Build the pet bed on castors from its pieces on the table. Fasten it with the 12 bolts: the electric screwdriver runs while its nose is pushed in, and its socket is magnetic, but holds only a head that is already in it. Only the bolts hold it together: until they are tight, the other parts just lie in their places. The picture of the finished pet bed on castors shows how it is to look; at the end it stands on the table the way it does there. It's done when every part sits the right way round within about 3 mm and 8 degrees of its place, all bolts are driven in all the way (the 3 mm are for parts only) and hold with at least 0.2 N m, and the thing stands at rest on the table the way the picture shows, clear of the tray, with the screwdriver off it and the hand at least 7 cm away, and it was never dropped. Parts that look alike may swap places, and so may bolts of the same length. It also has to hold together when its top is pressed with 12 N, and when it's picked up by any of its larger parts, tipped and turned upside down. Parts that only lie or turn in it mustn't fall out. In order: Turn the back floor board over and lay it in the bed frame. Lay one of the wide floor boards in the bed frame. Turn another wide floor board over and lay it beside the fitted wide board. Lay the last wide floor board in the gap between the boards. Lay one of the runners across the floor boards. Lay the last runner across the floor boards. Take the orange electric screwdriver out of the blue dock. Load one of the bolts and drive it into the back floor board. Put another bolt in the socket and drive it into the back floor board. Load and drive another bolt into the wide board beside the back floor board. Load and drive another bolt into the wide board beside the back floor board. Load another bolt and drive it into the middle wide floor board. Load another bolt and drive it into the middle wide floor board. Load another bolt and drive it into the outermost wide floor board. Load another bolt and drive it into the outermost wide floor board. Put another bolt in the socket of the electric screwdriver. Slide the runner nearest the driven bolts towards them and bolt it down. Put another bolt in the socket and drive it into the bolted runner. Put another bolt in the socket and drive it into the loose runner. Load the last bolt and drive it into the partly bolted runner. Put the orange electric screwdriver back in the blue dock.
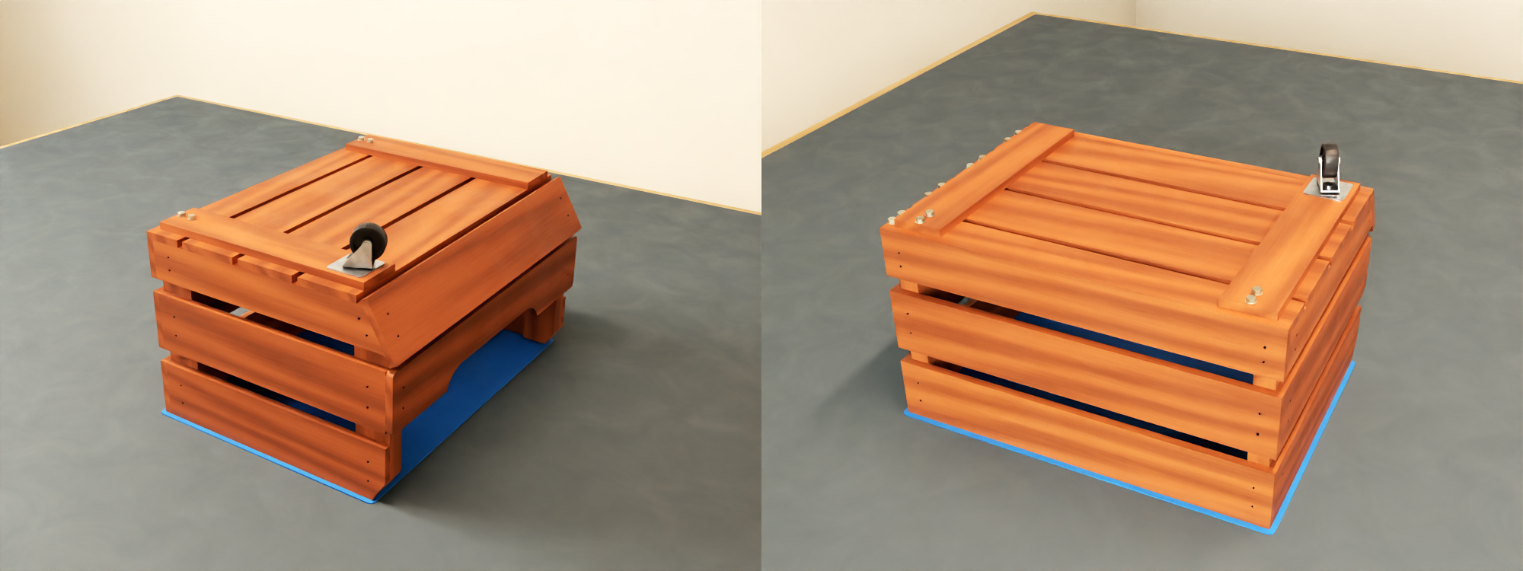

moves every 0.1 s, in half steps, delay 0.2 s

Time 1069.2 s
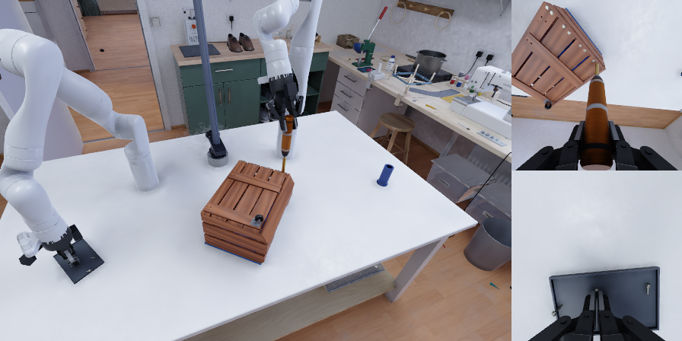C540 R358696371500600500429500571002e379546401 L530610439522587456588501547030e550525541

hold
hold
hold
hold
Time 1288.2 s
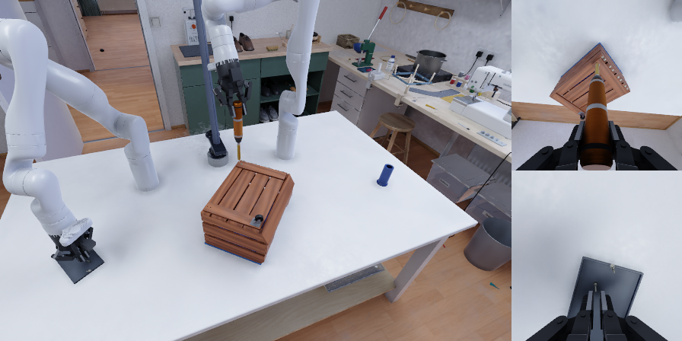C540 R365693373500600500458500409008e368543408 L488604450522587457589500547030e541523516

R502506500 L500504500
R504506498 L500504500
R504504498
R502504500
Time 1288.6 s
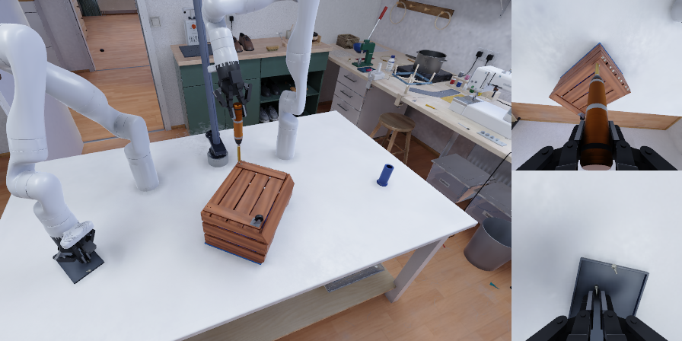C540 R365695374500600500455500410008e368543407 L488605450523587457589500546030e541523516

hold
hold
hold
hold
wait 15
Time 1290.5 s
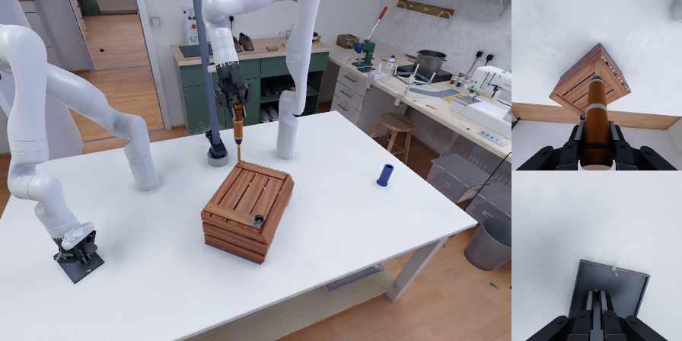C540 R365696373500600499456500410008e368544406 L488605450523587457589500546030e541523516

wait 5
L500502500
L500498500
L500494500
L500492500
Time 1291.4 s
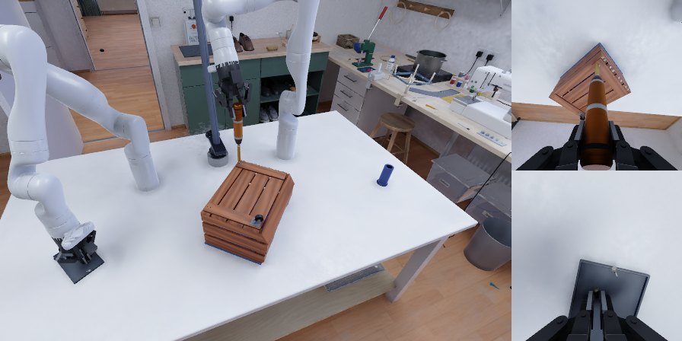C540 R365696373500600499456500410008e368544406 L488605450523587457589500546030e541523516

L500494500
L500500500
L498504500
L498504500
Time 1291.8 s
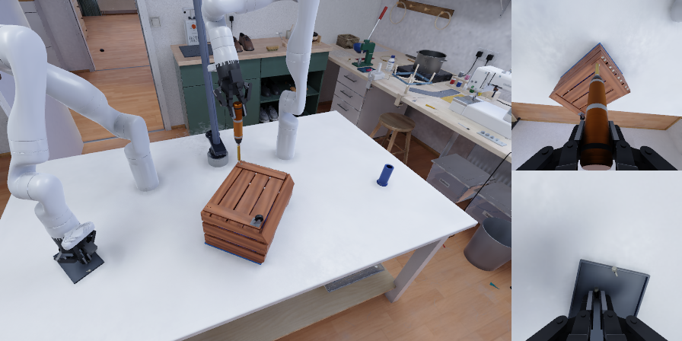C540 R365696373500600499456500410008e368544406 L488604450522588457588500547030e541523516

L498504500
hold
hold
hold
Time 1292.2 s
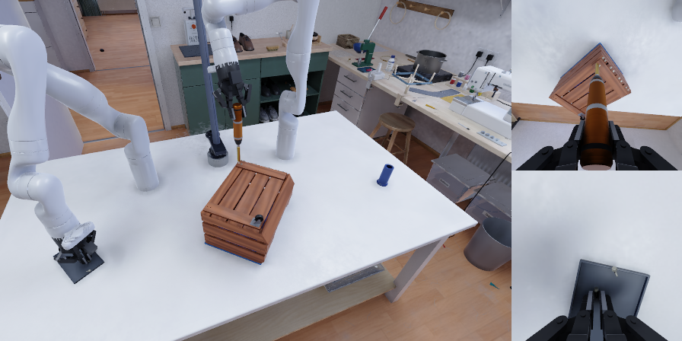C540 R365696373500600500456500410008e368544406 L488605450522588457589500547030e541523515

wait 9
L500500500
L500502500
L500504500
L500504500
L500504500
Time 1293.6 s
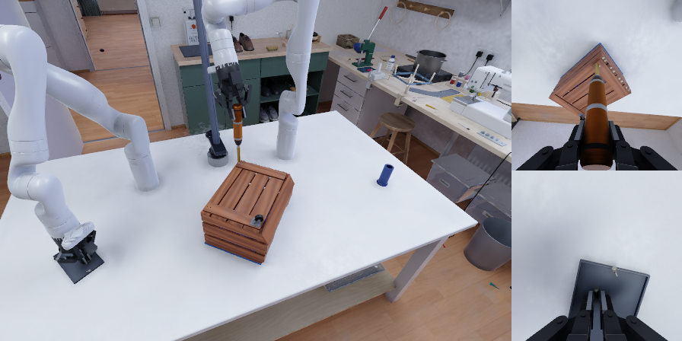C540 R365696373500600500456500410008e368544406 L488606450522587457589500547030e541523515

L500504502
L502506502
L502508502
L500510502
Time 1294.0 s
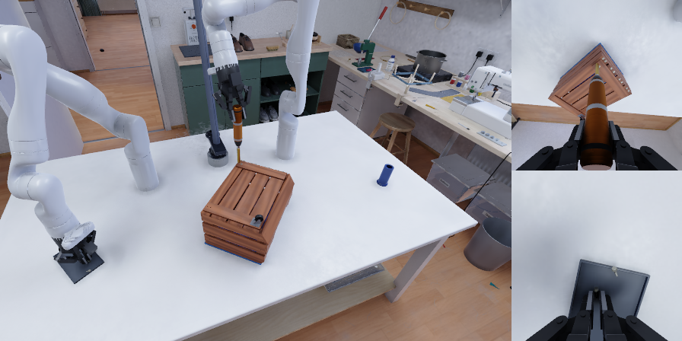C540 R365696373500600500456500410008e368544406 L488607450522587457589500546030e541523515

L500510502
L500512502
hold
hold
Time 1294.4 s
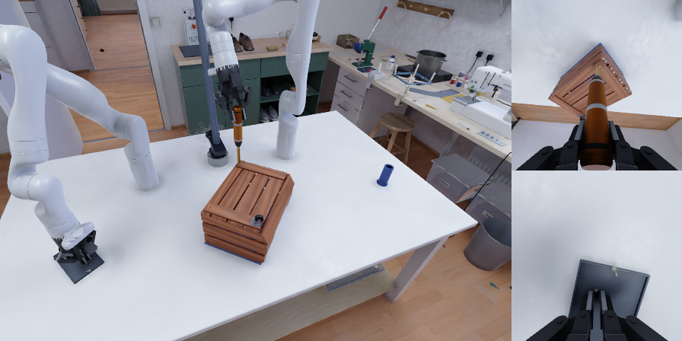C540 R365696373500600500456500410008e368544406 L488607450522587456589501547030e541523515

hold
hold
hold
hold
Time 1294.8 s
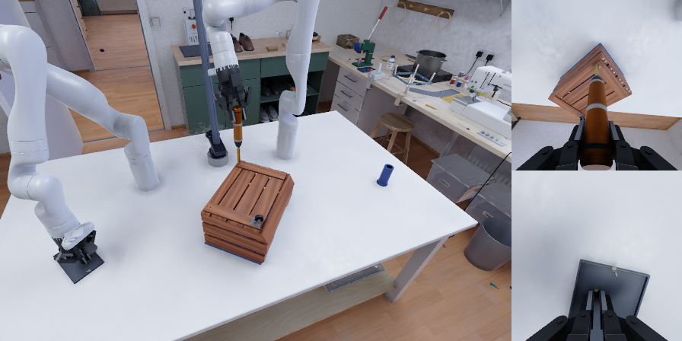C540 R365696373500600500456500410008e368544406 L488608450522587456589501546030e541523515

hold
hold
hold
hold
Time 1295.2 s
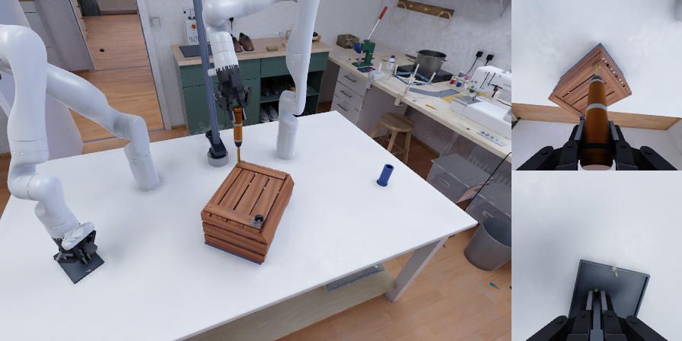C540 R365696373500600500456500410008e368544406 L488608450522587456589501547030e541523515

hold
hold
hold
hold
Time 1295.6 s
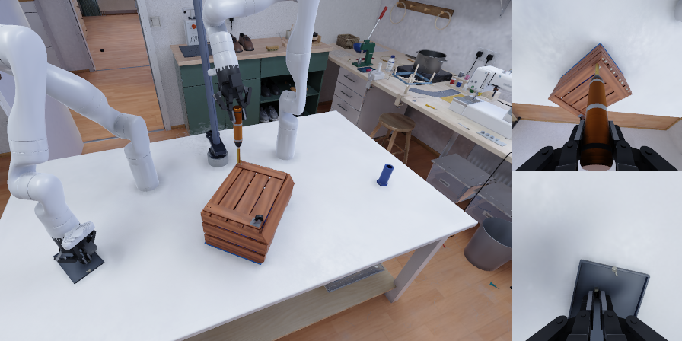C540 R365696373500600500456500410008e368544406 L488608450522587456589501547030e541523515

hold
hold
hold
hold
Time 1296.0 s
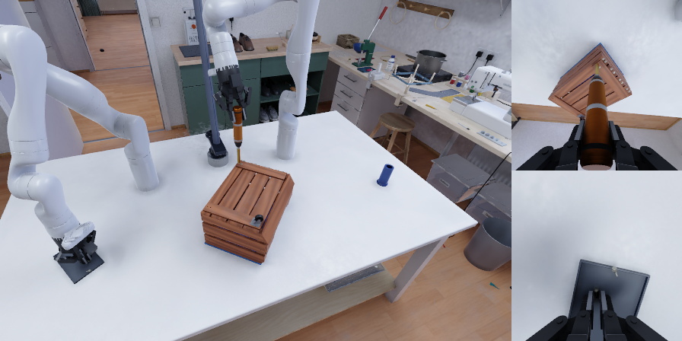C540 R365696373500600500456500410008e368544406 L488608450522587456589501547030e541523515

hold
hold
hold
hold
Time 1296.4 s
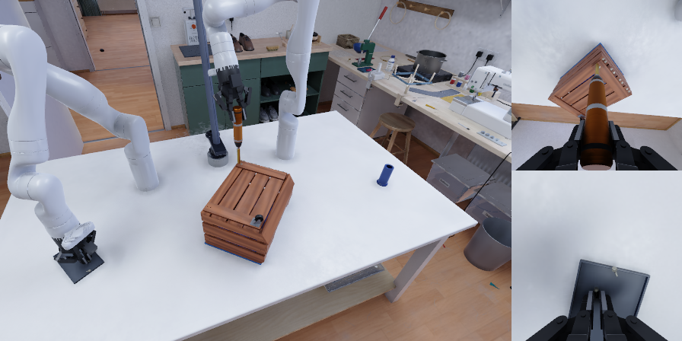C540 R365696373500600500456500410008e368544406 L488608450522587456589501547030e541523515

hold
R500502500500500500495
hold
hold
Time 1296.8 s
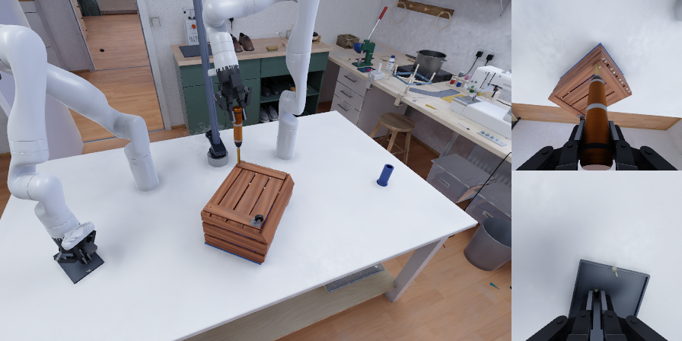C540 R365696373500600500456500410008e368544406 L488608450522587456589501546030e541523515

R500502498500500500494
R500496498
hold
R500502498
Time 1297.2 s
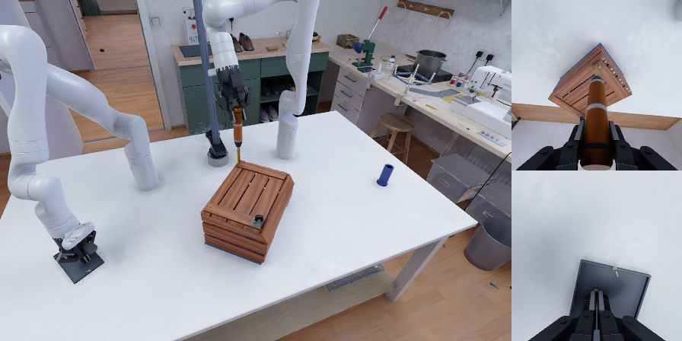C540 R365696373500600500456500410002e368544406 L488608450522587456589501547030e541523515

hold
hold
hold
hold
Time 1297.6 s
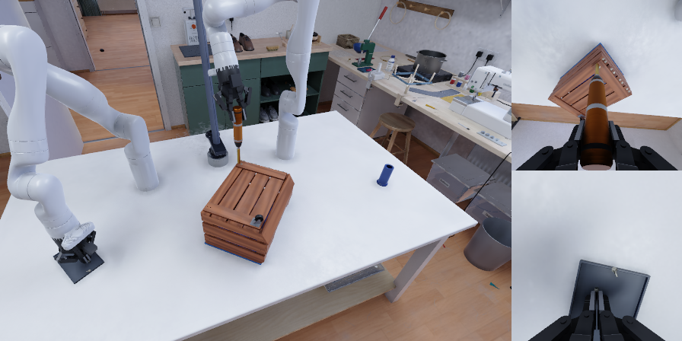C540 R365696373500600500456500410002e368544406 L488608450522587456589501547030e541523515

hold
hold
hold
hold
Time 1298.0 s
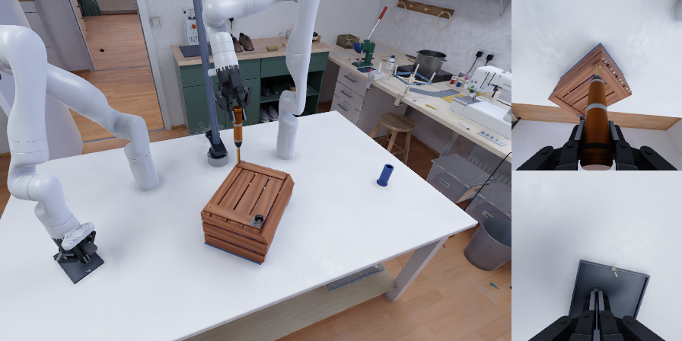C540 R365696373500600500456500410002e368544406 L488608450522587456589501546030e541523515

hold
R500502500500500500506
hold
hold
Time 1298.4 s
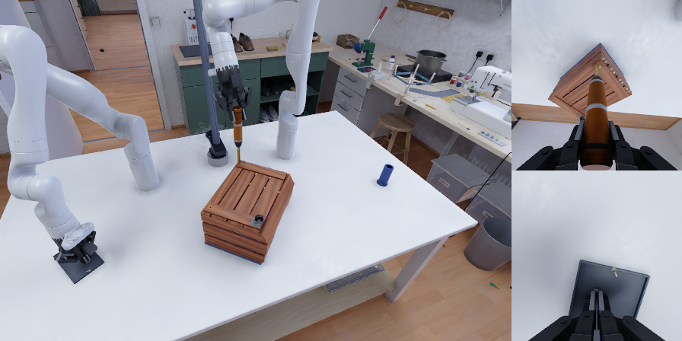C540 R365696373500600500456500410002e368544406 L488608450522587456589501546030e541523515

hold
hold
hold
hold
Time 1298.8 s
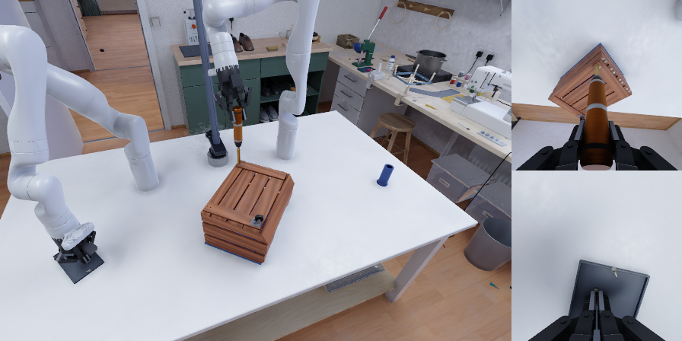C540 R365696373500600500456500410002e368544406 L488608450522587456589501546030e541523515

hold
hold
hold
hold
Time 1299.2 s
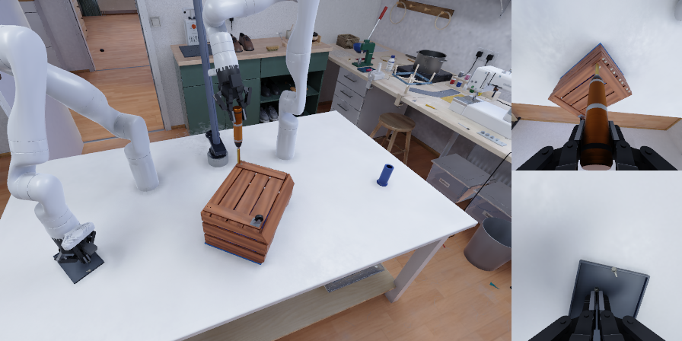C540 R365696373500600500456500410002e368544406 L488608450522587456589501546030e541523515

hold
hold
hold
hold
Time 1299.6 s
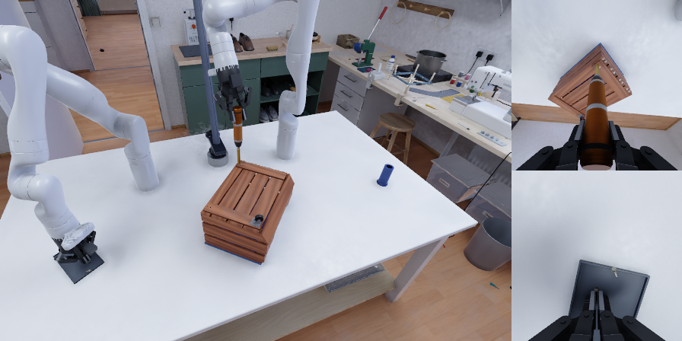C540 R365696373500600500456500410002e368544406 L488608450522587456589501546030e541523515

hold
hold
hold
hold
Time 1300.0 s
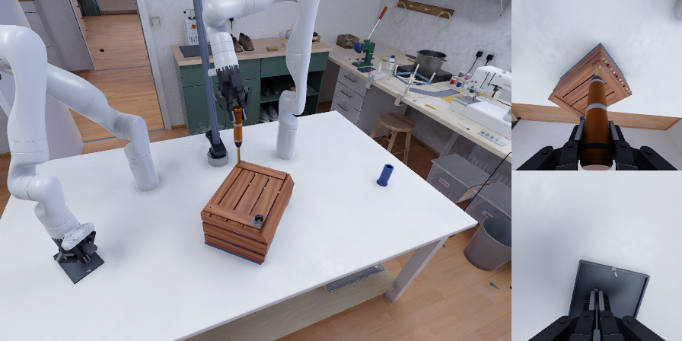C540 R365696373500600500456500410002e368544406 L488608450522587456589501546030e541523515

hold
hold
hold
hold
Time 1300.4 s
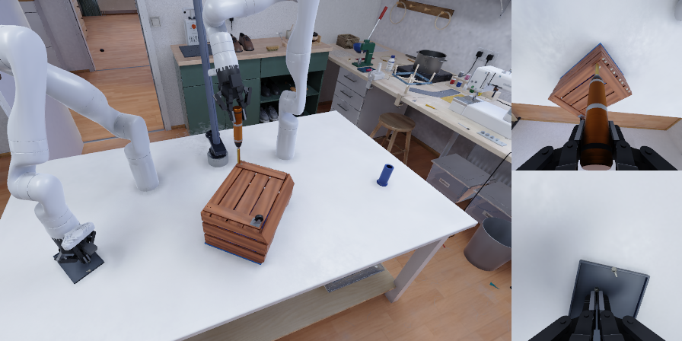C540 R365696373500600500456500410002e368544406 L488608450522587456589501546030e541523515

hold
hold
hold
hold
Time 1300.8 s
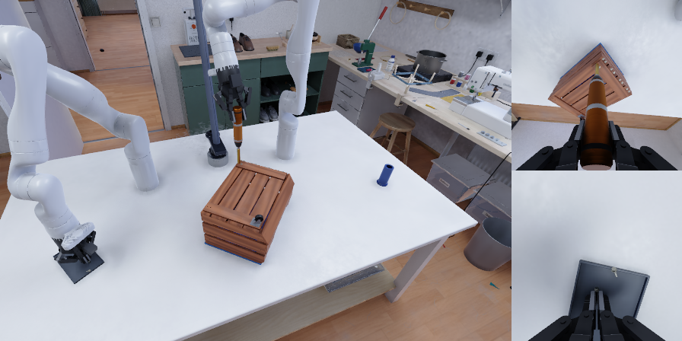C540 R365696373500600500456500410002e368544406 L488608450522587456589501546030e541523515

hold
hold
hold
hold
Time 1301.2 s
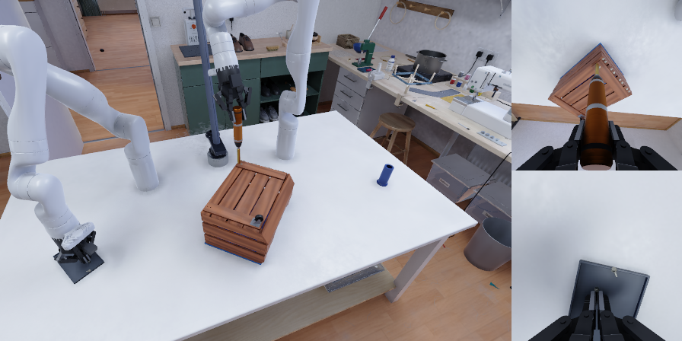C540 R365696373500600500456500410002e368544406 L488608450522587456589501546030e541523515

hold
hold
hold
hold
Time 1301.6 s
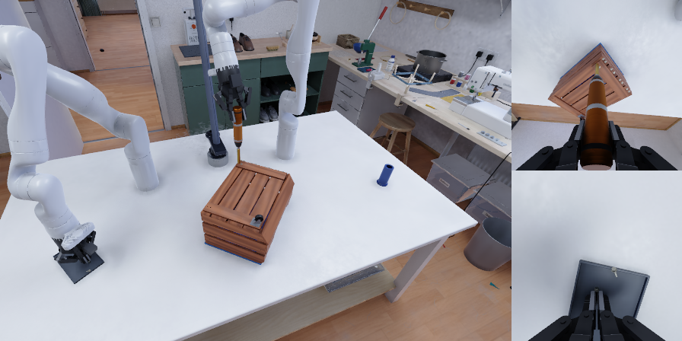C540 R365696373500600500456500410002e368544406 L488608450522587456589501546030e541523515

hold
hold
hold
hold
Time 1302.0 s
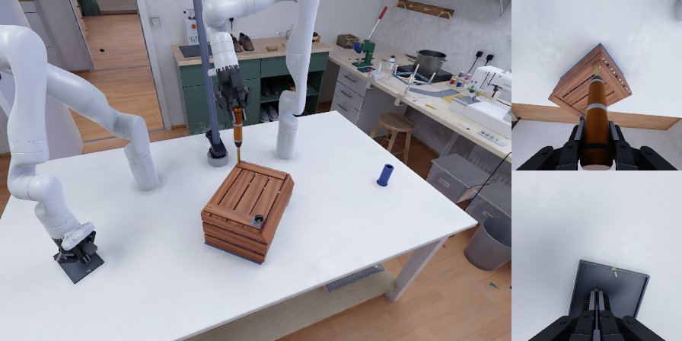C540 R365696373500600500456500410002e368544406 L488608450522587456589501546030e541523515

hold
hold
hold
hold
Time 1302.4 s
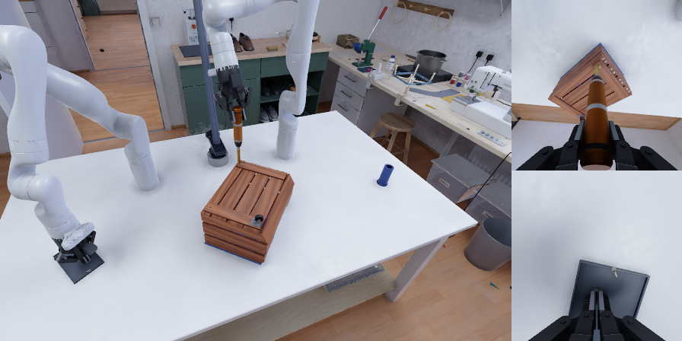C540 R365696373500600500456500410002e368544406 L488608450522587456589501546030e541523515

hold
hold
hold
hold
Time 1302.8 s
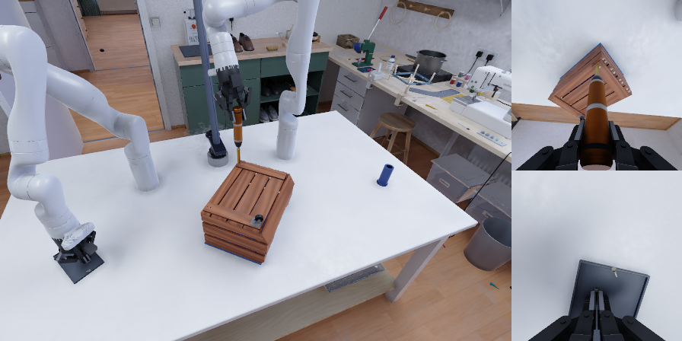C540 R365696373500600500456500410002e368544406 L488608450522587456589501546030e541523515

hold
hold
hold
hold
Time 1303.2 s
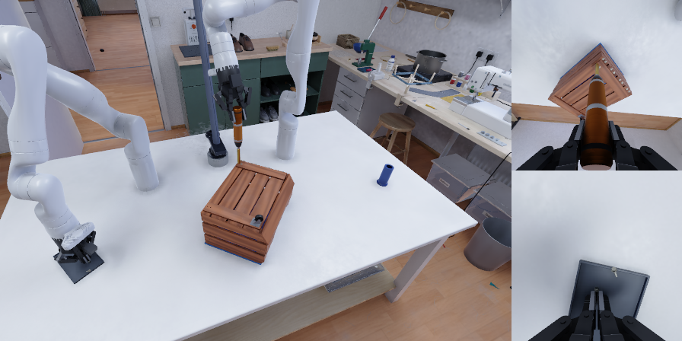C540 R365696373500600500456500410002e368544406 L488608450522587456589501546030e541523515

hold
hold
hold
hold
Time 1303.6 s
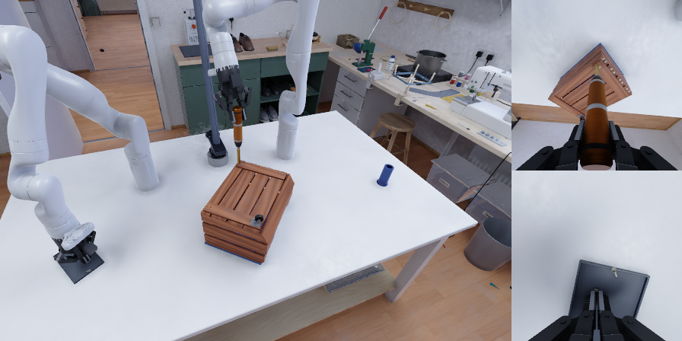C540 R365696373500600500456500410002e368544406 L488608450522587456589501546030e541523515

hold
hold
R500500500 L500508500
R500498500 L500510500
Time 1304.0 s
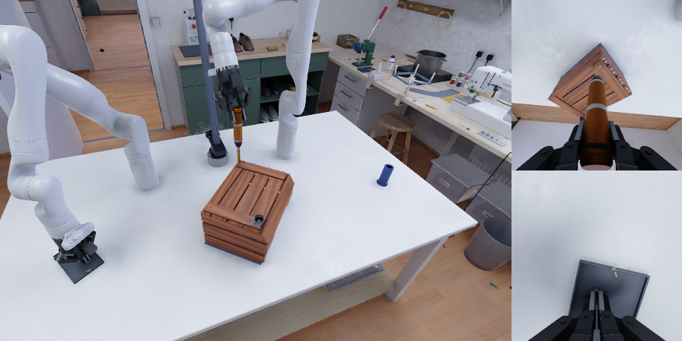C540 R365696373500600500456500410002e368544406 L488608450522587456589501546030e541523515

R504488500500500498500
R510478501500498496500 L502510502
R527468505504492487500
R548462512509486477500
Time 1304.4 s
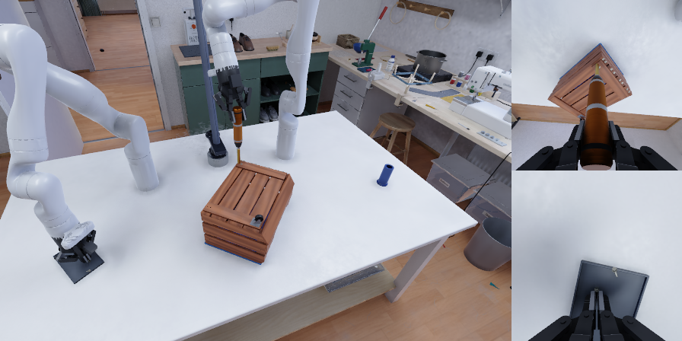C540 R366694373501600499456500410002e368543407 L488608450522587457589500547030e541523515

R570458515510480465500
R587456519510476454500e432510521 L500510500
R597456518510474448500
R603456515509472446500
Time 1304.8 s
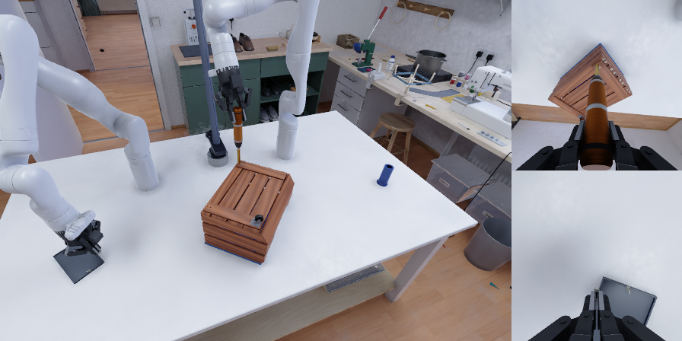C540 R380685377523597508471514405002e358541414 L488608450522587456589501546030e541523515

R603458515507474445500 L502508502
R601458516505476445500
R601456520503478443500
R602454524501478441500 L500510500
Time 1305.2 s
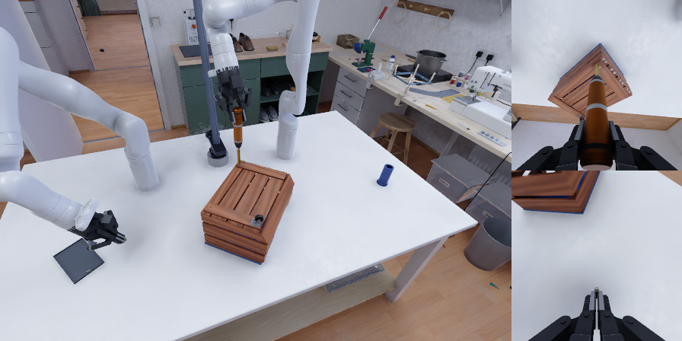C540 R402676380554582519497525403002e344549412 L488608450522587456589501546030e541523516

R602454528497482442500
R603452532497484442500
R601450532495486442500
R594450527495488442500
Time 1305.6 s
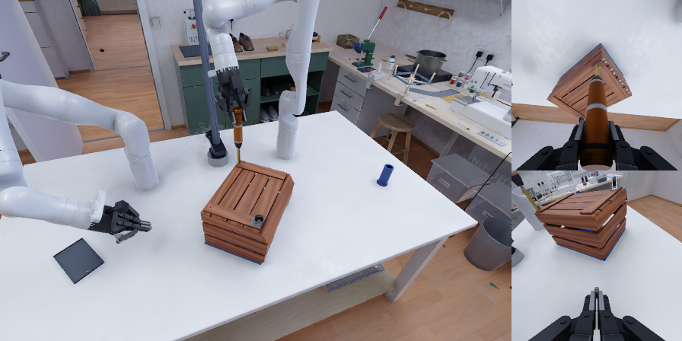C540 R423666386579555528521520404002e329564407 L488609450522587457588501547030e541523515

R587454521493490444500
R579462516494494450500
R556474513496498464500
R531484508498500480500
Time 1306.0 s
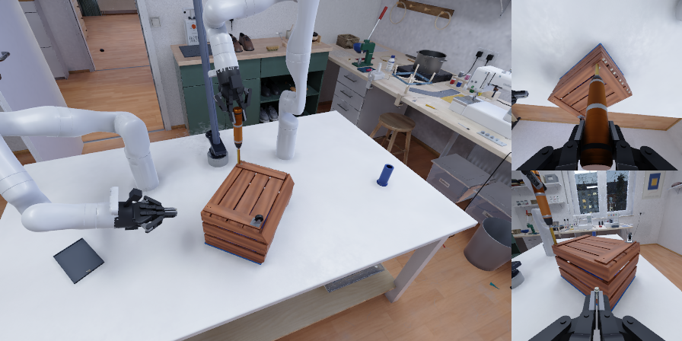C540 R440657390590527533533506406002e320581400 L488609450522587456589501547030e541523515

R512492502499500492500
hold
R502500500
Re504498498
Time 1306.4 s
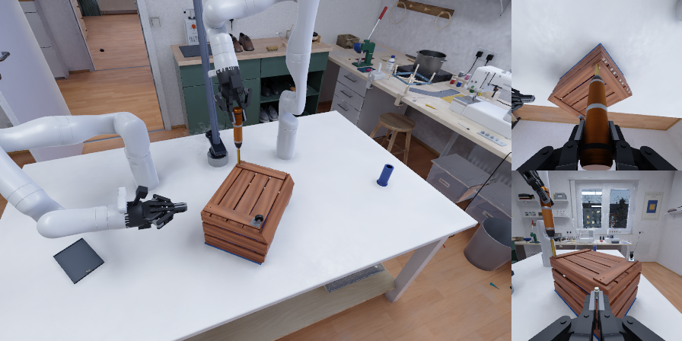C540 R446654392593515534534500406002e317594396 L488609450522587456588501547030e541523515

hold
hold
hold
hold
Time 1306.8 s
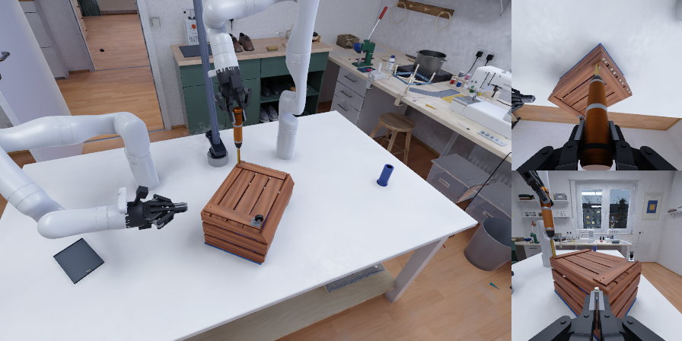C540 R446654392593515534534500406002e317594396 L488609450522587456589501547030e541523515

hold
hold
hold
hold
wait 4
